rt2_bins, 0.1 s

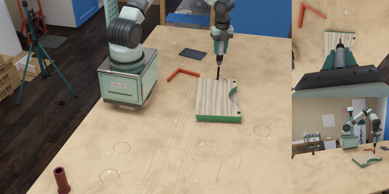R 384 212 982, 1 0 -100, 90 44 1, 32. Camera 557 -1236 1749, -30 76 -58, 94 34 -5

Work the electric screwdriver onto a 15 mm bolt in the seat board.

0 128 128 128 128 128 128 255
